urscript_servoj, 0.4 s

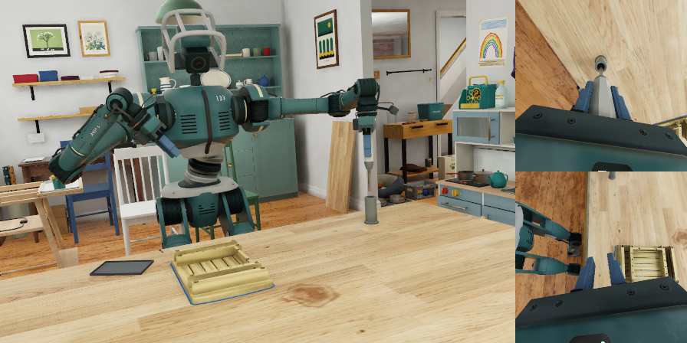R joints 46 52 -21 120 106 -96 135, 375 -173 303, 0 64 -77, 97 17 15, 24. L joints 80 72 -70 91 87 -101 -112, 449 446 237, 0 0 -100, 77 -64 0, 30. Torso joints 386. Base. Camera 1702 -425 447, -92 35 -16, 37 93 -8
servoj([0.7964, 0.9111, -0.3585, 2.0948, 1.8426, -1.6766, 2.3623]) # right
rq_move(200) # right
servoj([1.4031, 1.2556, -1.2195, 1.5846, 1.5211, -1.7656, -1.9511]) # left
rq_move(185) # left
set_torso([0.386])
set_base([0.000, 0.000, 0.0000])

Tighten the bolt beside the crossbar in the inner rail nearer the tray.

servoj([0.7936, 0.9130, -0.3564, 2.0957, 1.8432, -1.6755, 2.3602]) # right
servoj([1.4085, 1.2529, -1.2158, 1.5845, 1.5215, -1.7742, -1.9498]) # left
rq_move(255) # left
set_base([0.000, 0.000, -0.0033])
